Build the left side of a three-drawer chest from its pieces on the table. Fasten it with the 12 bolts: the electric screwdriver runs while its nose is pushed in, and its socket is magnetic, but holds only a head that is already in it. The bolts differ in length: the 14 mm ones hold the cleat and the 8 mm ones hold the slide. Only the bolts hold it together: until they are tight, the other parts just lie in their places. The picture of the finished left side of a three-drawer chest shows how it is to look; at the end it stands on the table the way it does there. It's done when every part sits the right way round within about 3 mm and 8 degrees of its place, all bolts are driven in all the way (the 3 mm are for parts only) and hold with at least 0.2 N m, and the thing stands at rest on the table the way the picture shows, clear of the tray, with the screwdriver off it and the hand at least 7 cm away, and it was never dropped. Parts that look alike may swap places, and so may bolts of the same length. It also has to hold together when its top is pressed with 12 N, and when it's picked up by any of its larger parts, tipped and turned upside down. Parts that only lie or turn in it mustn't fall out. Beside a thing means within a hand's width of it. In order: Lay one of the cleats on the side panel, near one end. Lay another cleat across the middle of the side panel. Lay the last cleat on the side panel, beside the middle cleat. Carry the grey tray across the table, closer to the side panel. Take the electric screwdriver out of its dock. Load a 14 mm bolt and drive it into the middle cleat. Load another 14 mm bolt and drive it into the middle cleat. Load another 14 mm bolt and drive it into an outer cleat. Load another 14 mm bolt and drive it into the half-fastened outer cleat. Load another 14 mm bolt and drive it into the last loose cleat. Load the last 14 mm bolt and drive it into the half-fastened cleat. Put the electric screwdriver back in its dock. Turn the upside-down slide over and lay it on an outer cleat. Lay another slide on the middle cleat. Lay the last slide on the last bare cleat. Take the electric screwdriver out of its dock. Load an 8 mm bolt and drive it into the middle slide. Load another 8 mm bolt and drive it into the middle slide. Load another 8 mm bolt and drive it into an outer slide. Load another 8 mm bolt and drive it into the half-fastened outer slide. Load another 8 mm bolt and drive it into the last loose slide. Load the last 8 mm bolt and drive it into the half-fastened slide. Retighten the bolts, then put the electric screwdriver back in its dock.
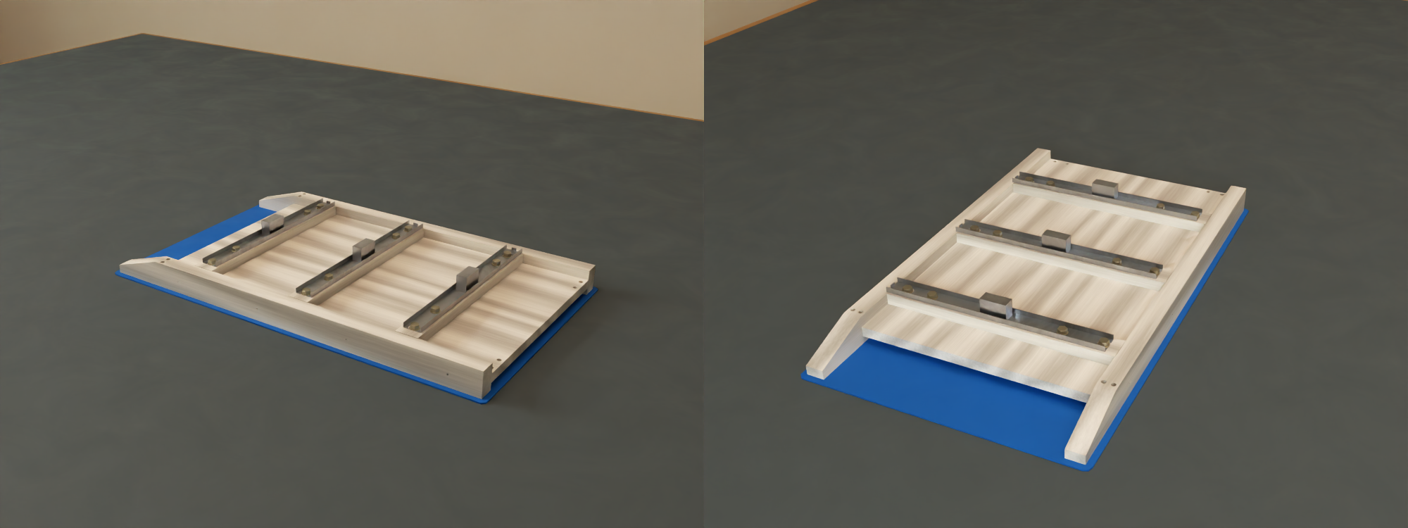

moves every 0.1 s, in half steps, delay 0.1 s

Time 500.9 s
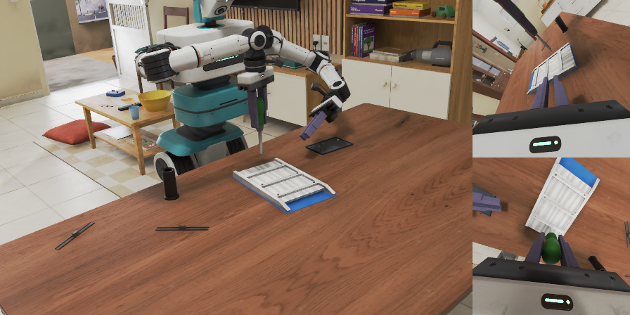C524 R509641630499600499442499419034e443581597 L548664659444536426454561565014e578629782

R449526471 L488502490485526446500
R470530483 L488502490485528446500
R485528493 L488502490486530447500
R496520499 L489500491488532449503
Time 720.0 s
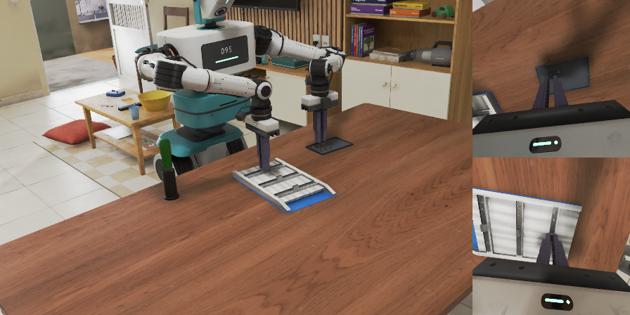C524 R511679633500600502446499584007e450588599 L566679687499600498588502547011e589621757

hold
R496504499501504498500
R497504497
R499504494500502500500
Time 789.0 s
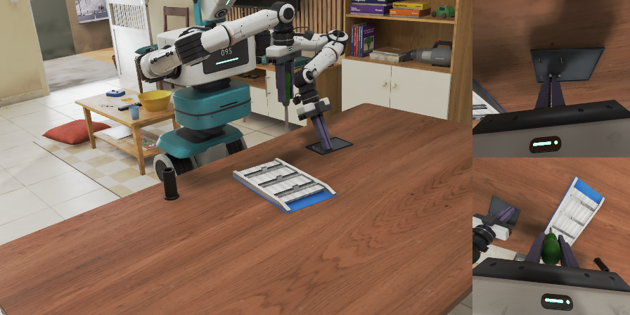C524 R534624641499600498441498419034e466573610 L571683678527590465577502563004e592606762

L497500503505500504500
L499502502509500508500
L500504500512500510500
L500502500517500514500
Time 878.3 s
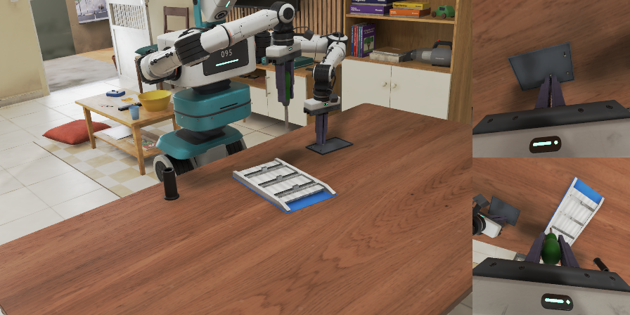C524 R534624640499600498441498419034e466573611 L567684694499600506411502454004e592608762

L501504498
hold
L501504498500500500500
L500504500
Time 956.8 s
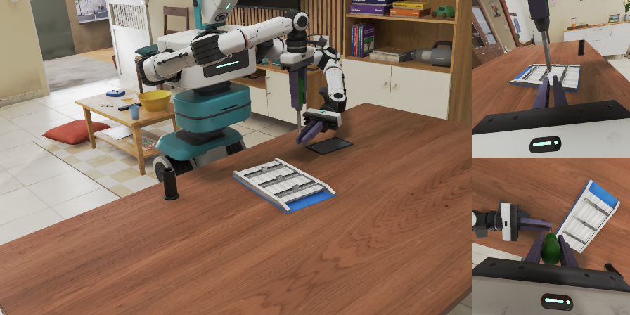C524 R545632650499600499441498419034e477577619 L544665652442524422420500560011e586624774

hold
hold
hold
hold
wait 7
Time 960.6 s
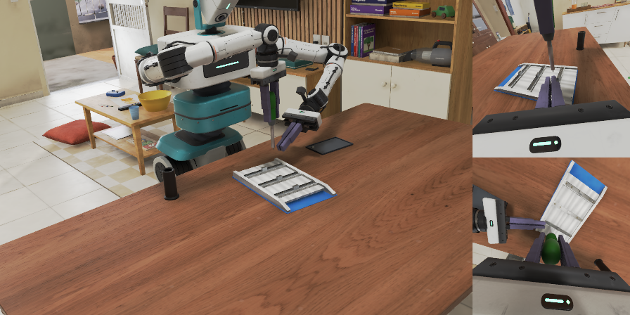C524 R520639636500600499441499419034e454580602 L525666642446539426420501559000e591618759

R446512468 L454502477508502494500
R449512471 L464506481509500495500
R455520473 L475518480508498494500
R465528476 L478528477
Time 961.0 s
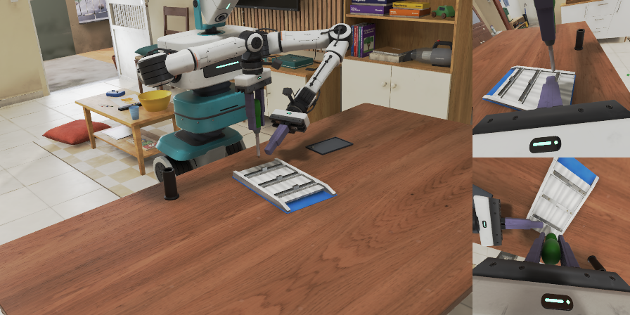C524 R508643629500600499441499419034e441583597 L515667637447545428420501560000e592596734

R479530485 L481528479503500497500e486506454
R491528495e490510497 L487522487
R497516500 L494514495
hold
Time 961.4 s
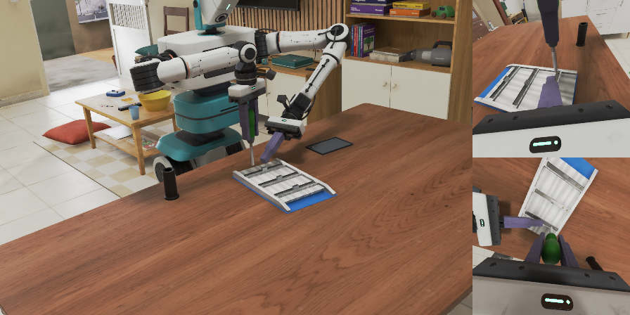C524 R504649627499600499441498419034e435587596 L511672633448548429420502560000e589594723

R500500500
hold
hold
hold
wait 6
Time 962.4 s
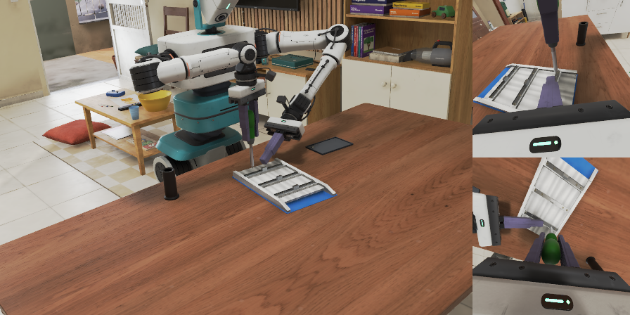C524 R504650627499600499441498419034e434587596 L511673633448548429420502560000e588594722

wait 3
L500502500
L500508500
L501512498
L501510498
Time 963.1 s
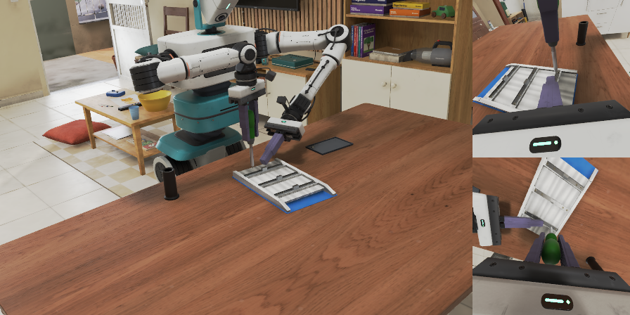C524 R504650627499600499441498419034e434587596 L511673633448548429420502560000e589595722

L500506500
L499506502
L500506500
L500506500
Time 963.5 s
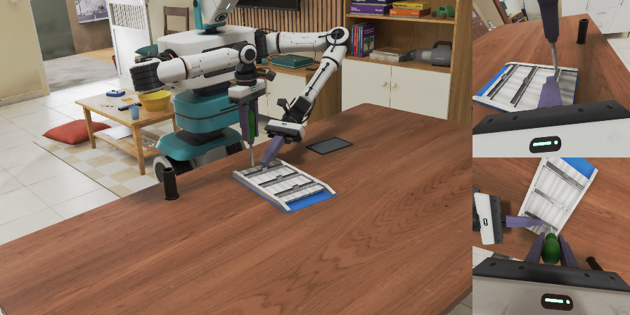C524 R504650627499600499441498419034e434587596 L511675633448548429420502560000e589597722

hold
L500506500502500501500
hold
hold
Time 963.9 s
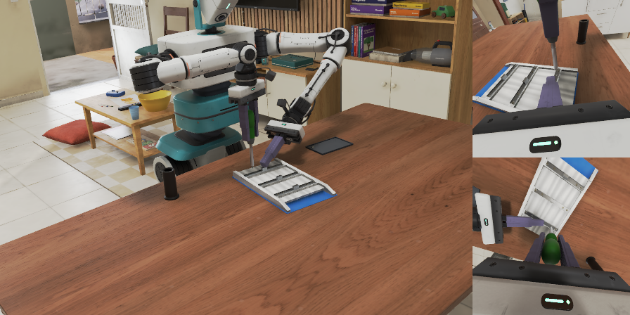C524 R504650627499600499441498419034e434587596 L511675633448547429420502560000e589598722

hold
hold
hold
hold
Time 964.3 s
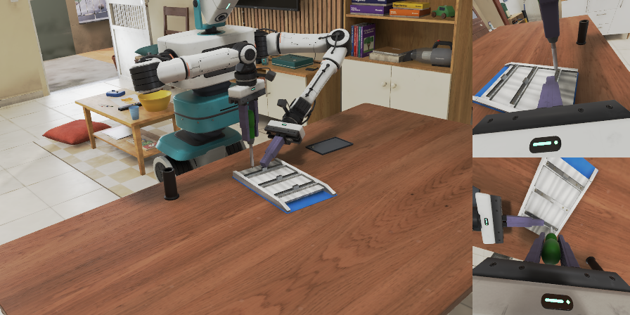C524 R504650627499600499441498419034e434587596 L511675633448547429420501560000e589599723

hold
hold
hold
R500500500
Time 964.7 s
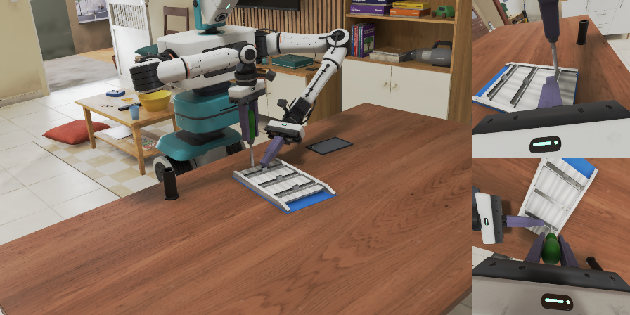C524 R504650627499600499441498419034e434587596 L511675633448547429420501560000e589599723

R501508498
R500514497
R498518499 L500506503
R498516499
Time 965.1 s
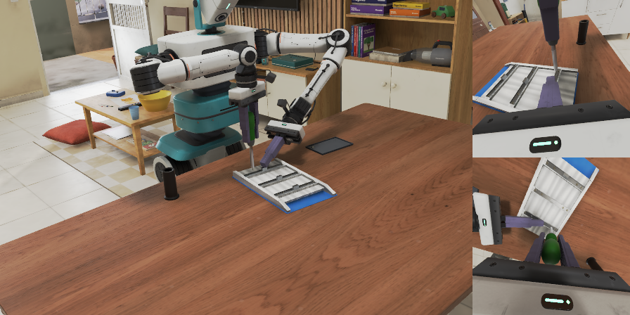C524 R504651627499600499441498419034e434588595 L511675633448547429420501560000e589599723

R498512499
R498510499 L502506501
R500508500
R500506500
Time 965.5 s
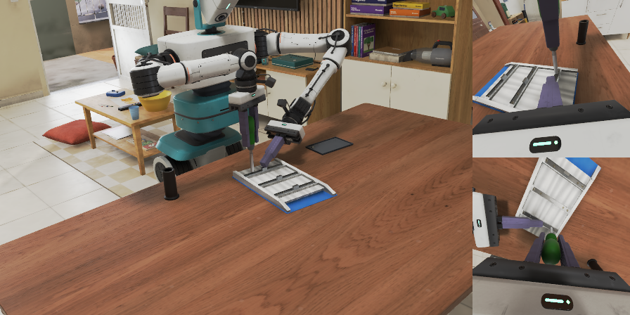C524 R504654626499600499441498419034e434590595 L511675633448547429420501560000e589599723

hold
hold
R500498500
hold
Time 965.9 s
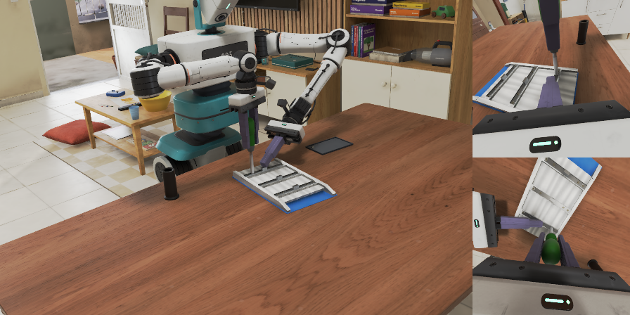C524 R504656626499600499441498419034e434590595 L511675633448547429420501560000e589599723

hold
hold
hold
hold
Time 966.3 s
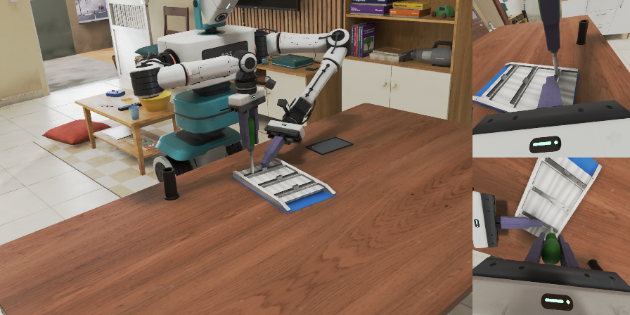C524 R504656626499600499441498419034e434590595 L511675633448547429420501560000e589599723

R500502500
R500506500
R500510500
R500512500
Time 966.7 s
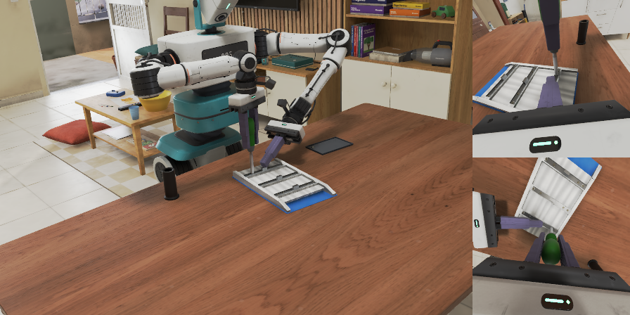C524 R504656626499600499441498419034e434591595 L511675633448547429420501560000e589599723

R500508500
R500506503
R499508502
hold
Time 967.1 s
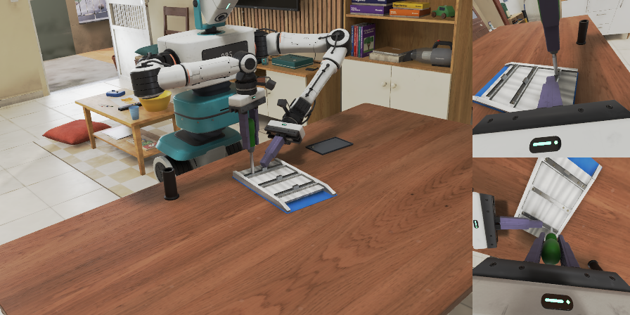C524 R504656626499600498441498419034e434591595 L511675633448547429420501560000e589599723

R498508499
hold
R498508499
R500508497
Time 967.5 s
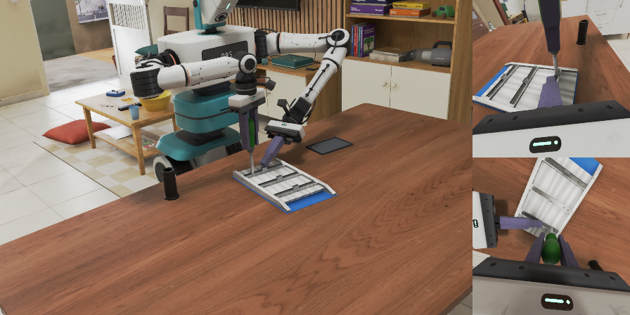C524 R504657627499600499441499419034e434591595 L511675633448547429420501560000e589599723

hold
R501508498
hold
R503510500
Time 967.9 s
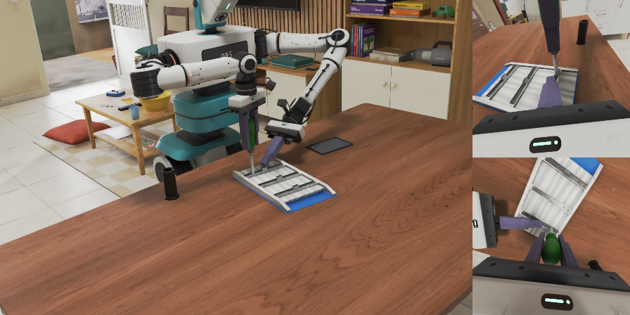C524 R504657626499600499441499419034e434591595 L511675633448547429420501560000e589599723

R500508500
hold
R498508499
hold
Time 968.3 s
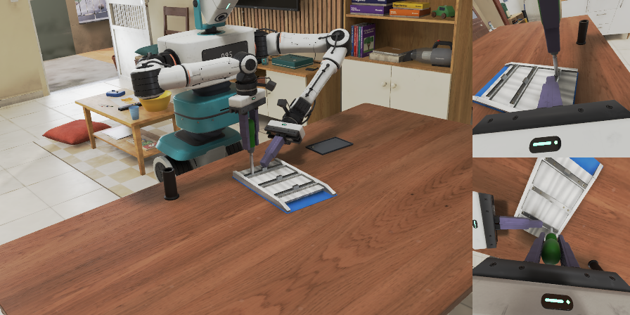C524 R504657627499600499441498419034e434591595 L511675633448547429420501560000e589599723

hold
hold
R500508500
hold
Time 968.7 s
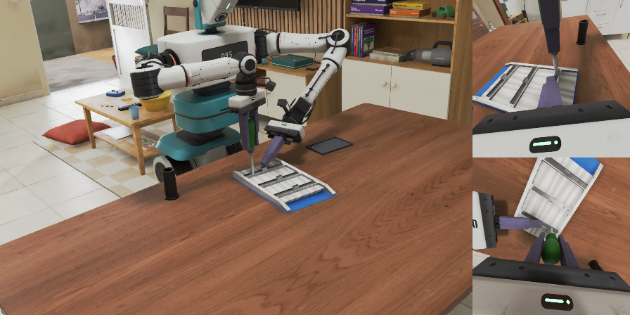C524 R504657627499600499441499419034e434591595 L511675633448547429420501560000e589599723

R500510500
hold
hold
hold
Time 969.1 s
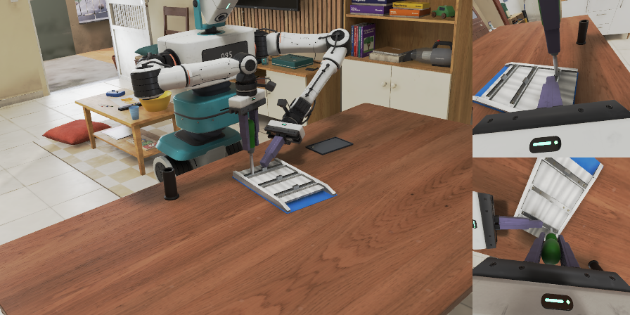C524 R504657627499600499441498419034e434591595 L511675633448547429420501560000e589599723

hold
hold
hold
R498510499
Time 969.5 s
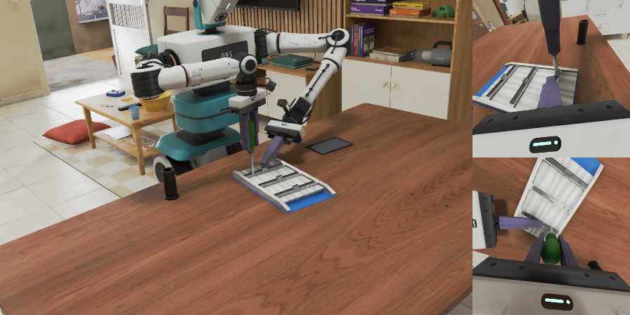C524 R504657627499600499442498419034e434591595 L511675633448547429420501560000e589599723

hold
hold
R500508500
hold
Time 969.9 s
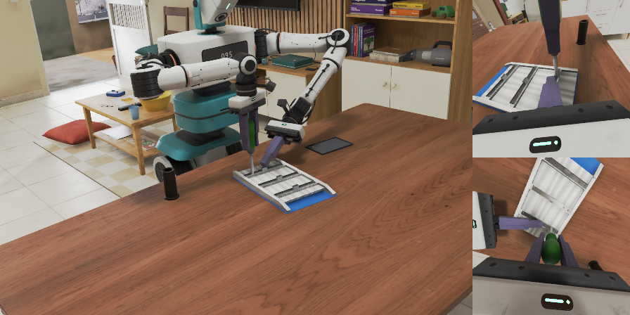C524 R504658627499600499442498419034e434592595 L511675633448547429420501560000e589599723

hold
hold
hold
hold
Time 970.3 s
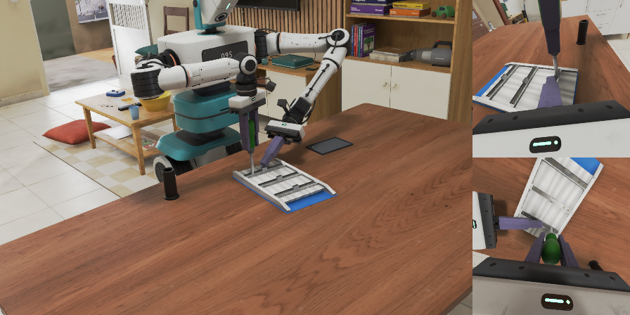C524 R504657627499600499441498419034e434591595 L511675633448547429420501560000e589599723

Re511608499
hold
hold
L500504503
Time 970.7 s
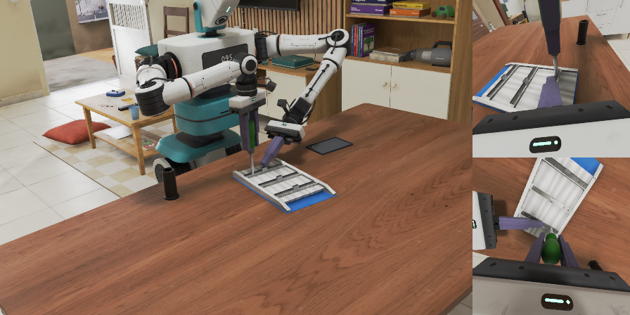C524 R504657627499600498442498419034e436604595 L511675633448547429420502560000e589599723

hold
L500506500
hold
R500506500
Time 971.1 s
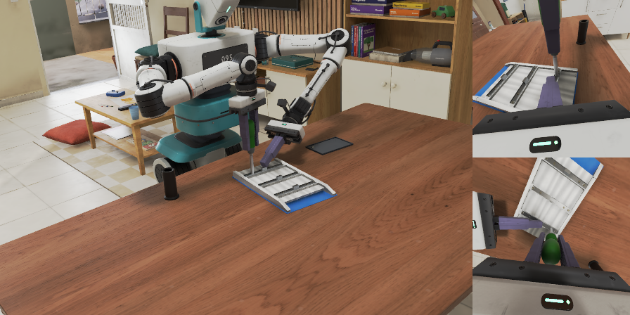C524 R504657627499600499441498419034e436604595 L511675633448547429420501560000e589599723

R500500500
R500498500 L502508501
hold
hold
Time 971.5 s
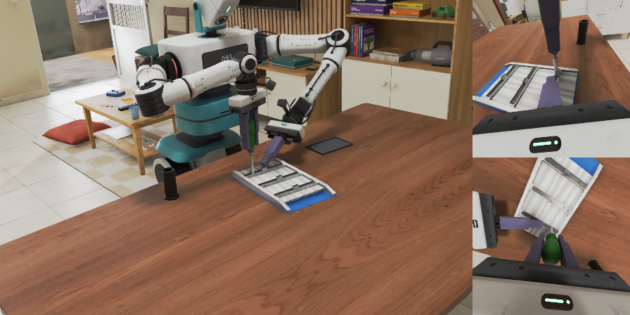C524 R504657627499600499441498419034e436604595 L511675633448547429420502560000e589599723

hold
L499506502
hold
hold
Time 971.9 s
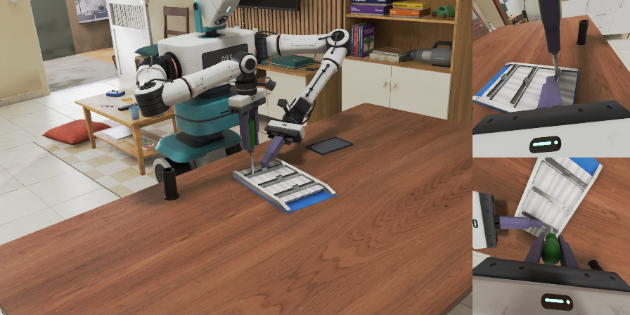C524 R504657627499600498441498419034e436604595 L511675633448547429420501560000e589599723

L502506501
hold
hold
hold
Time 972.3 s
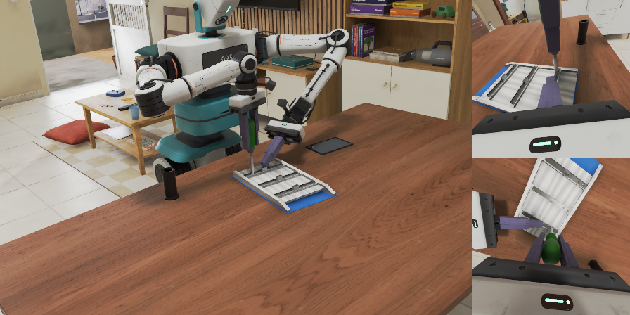C524 R504657627499600499441498419034e436604595 L511675633448547429420501560000e589599723

hold
R500502500
R500496500
R500492500
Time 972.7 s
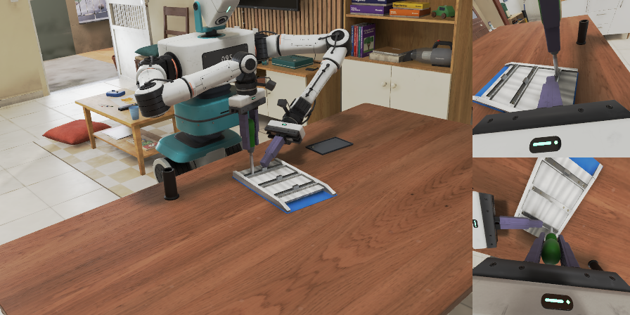C524 R504657627499600499441498419034e436604595 L511675633448547429420501560000e589599723

R501484498
R500480500
R500484500e500484500
R500488500 L499502502
